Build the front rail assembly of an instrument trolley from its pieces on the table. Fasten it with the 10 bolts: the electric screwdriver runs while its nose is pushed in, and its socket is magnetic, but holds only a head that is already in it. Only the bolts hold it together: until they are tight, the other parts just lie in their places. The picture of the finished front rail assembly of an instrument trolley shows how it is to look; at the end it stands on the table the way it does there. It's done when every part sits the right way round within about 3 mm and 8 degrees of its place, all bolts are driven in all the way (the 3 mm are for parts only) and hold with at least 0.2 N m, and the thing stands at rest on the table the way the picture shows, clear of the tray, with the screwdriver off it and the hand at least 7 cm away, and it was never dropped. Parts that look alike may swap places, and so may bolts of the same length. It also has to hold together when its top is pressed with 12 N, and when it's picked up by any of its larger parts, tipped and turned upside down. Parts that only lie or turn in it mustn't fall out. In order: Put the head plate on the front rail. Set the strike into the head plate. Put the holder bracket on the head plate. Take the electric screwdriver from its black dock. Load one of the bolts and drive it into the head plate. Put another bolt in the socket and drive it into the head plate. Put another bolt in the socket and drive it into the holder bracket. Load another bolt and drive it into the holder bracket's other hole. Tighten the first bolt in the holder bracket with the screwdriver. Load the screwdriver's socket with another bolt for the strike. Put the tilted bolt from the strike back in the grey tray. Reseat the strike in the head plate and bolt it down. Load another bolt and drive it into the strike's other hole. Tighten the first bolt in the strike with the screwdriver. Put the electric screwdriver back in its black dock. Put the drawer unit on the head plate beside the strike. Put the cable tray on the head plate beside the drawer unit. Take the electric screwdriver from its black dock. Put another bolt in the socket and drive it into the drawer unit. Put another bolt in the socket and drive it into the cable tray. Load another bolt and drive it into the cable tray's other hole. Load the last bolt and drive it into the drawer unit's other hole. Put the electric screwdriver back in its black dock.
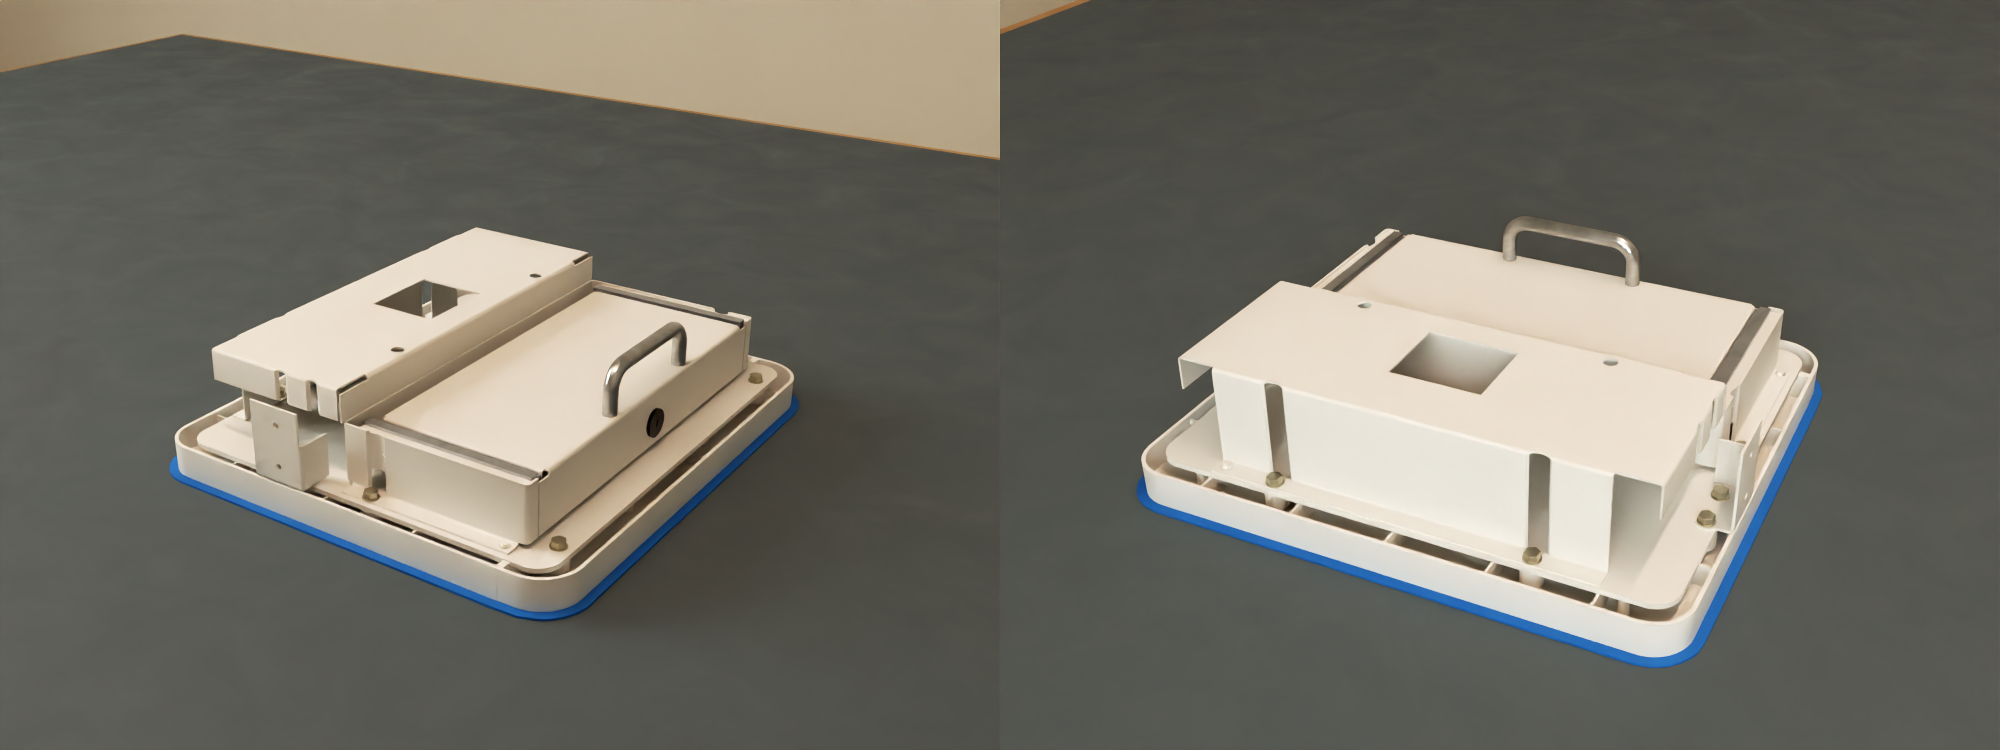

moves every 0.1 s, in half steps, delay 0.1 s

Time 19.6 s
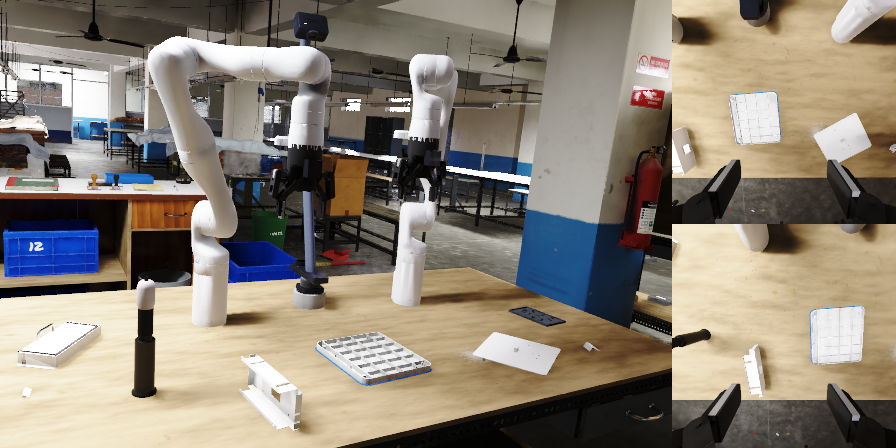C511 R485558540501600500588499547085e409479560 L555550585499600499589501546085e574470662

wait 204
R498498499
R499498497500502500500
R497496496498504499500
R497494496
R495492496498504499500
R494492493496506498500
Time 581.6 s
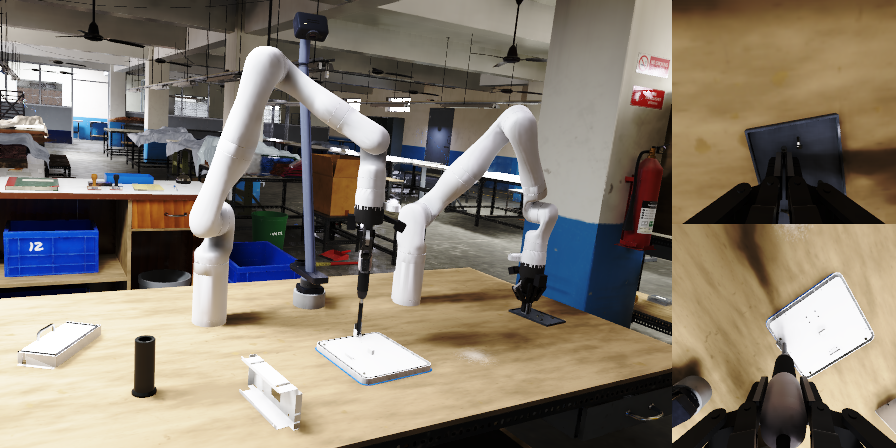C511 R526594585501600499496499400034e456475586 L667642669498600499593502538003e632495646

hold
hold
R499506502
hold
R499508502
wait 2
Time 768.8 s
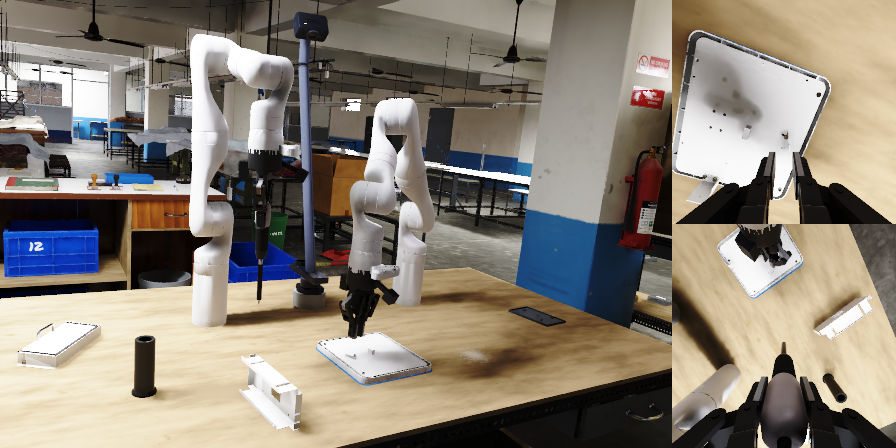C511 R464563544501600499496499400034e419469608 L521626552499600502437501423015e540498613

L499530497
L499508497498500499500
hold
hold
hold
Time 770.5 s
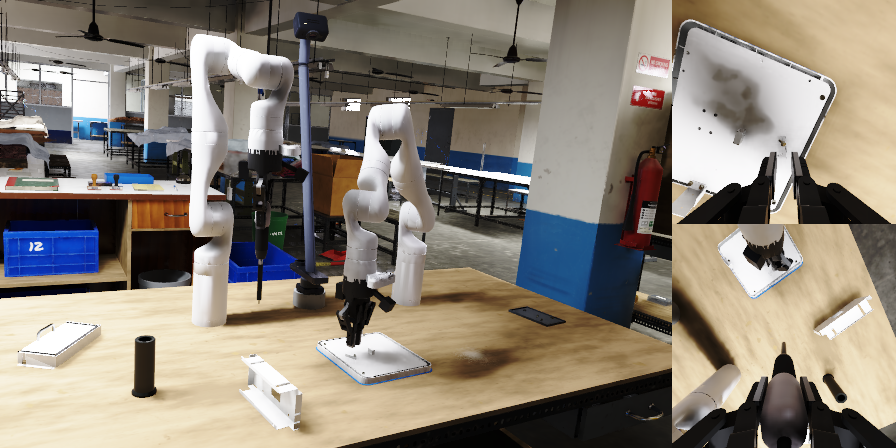C511 R464563544501600499496499400034e419469608 L520630552501600502439502421016e536502611

hold
hold
hold
hold
hold
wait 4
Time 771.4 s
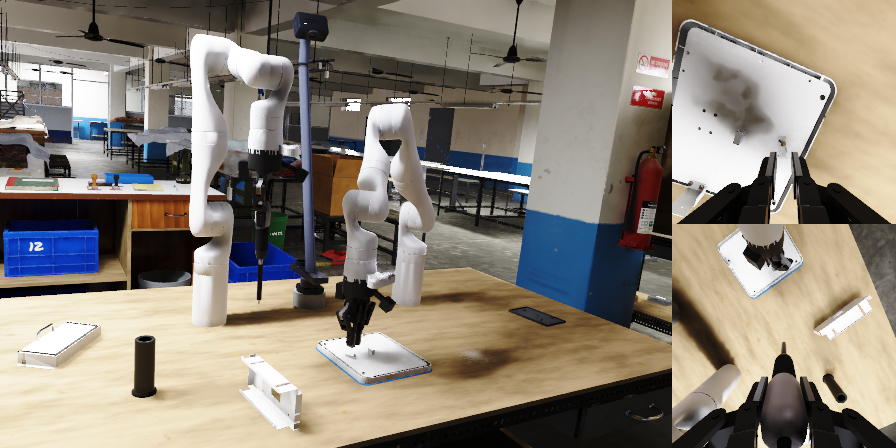C511 R464563544501600499496499400034e419469608 L520631552501600502439502421016e536502611

hold
hold
hold
hold
hold
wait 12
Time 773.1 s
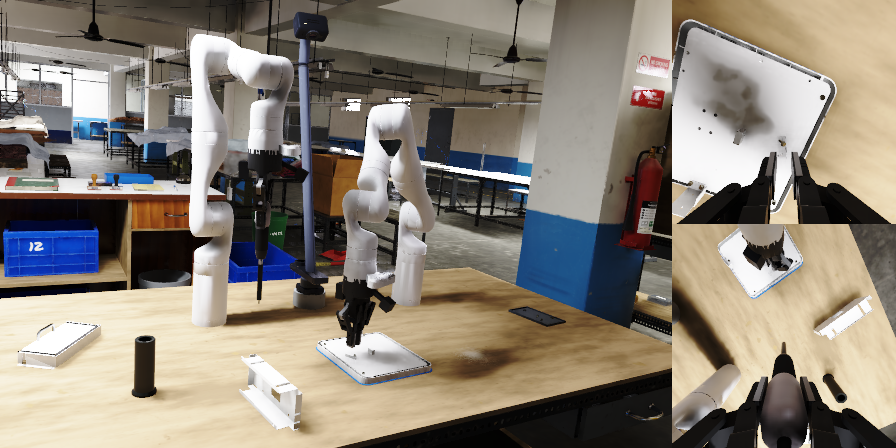C511 R464563544501600499496499400034e419469608 L520630552501600502439502421016e536502611

hold
hold
hold
hold
hold
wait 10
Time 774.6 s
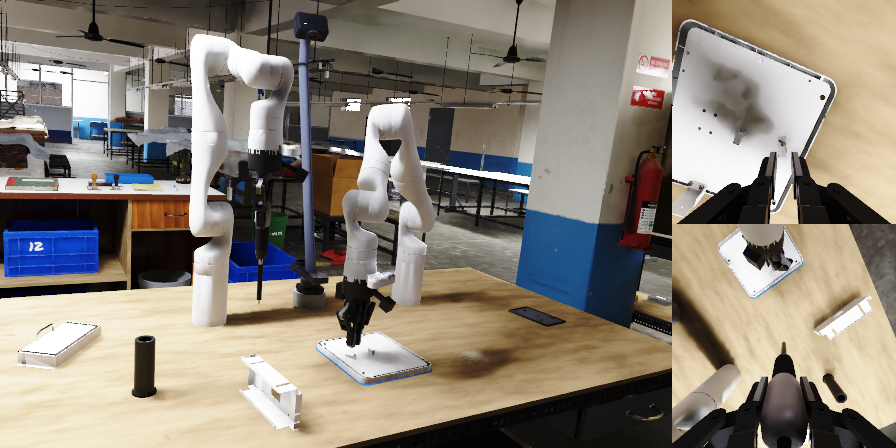C511 R464563544501600499496499400034e419469608 L520630552501600502439502421016e536502611

hold
hold
hold
hold
hold
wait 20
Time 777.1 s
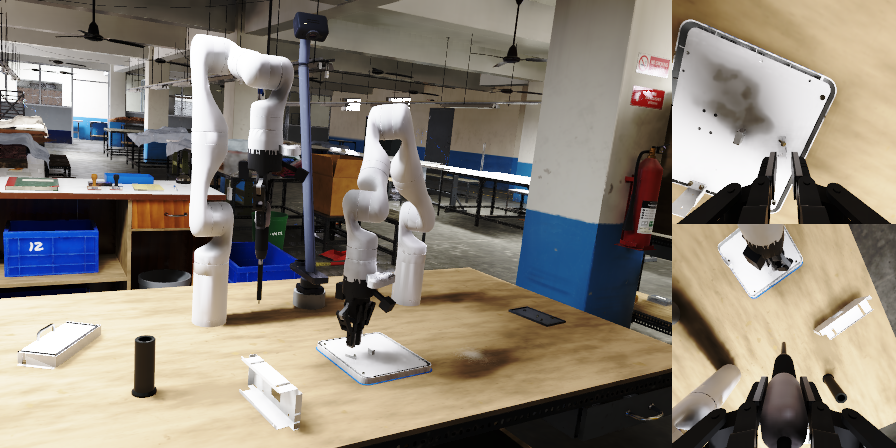C511 R464563544501600499496499400034e419469608 L520630552501600502439502421016e536502611

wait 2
L500500500500502500500
L502502501500514500500
L504502502500530500500
L505502504500540500500
L503500504500544500500
L503502504500546500500
